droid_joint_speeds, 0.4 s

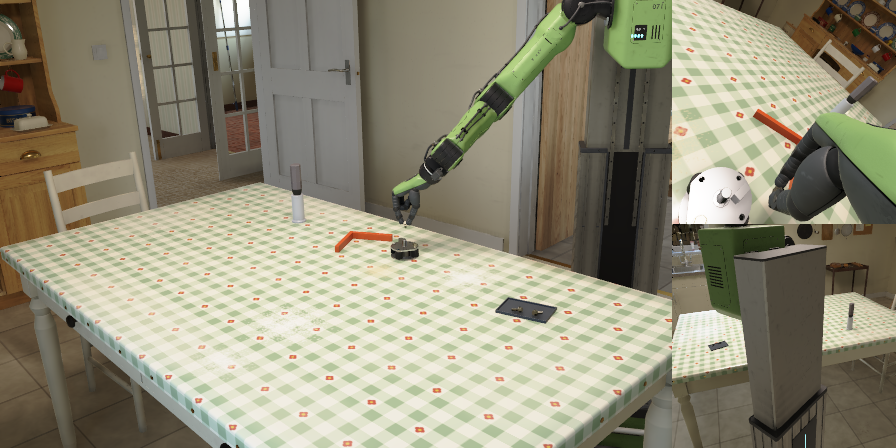R joints 6 41 62 -72 93, 368 -614 89, -1 -6 -100, -16 -99 6, 0, tips 16 35 125, 16 55 126, 7 44 67, -10 42 60. Torso joints 844. Base. Camera 2141 -300 686, -91 -26 -32, -26 96 -5

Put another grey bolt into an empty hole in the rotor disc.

[0.16, -0.07, -0.17, 0.28, 0.30, 1.00, 0.000, 0.000, 0.000, 0.000, 0.000, 0.000, 0.000, 0.000, 0.000, 0.000, 0.000, 0.000, 0.000, 0.000, 0.000, 0.000]
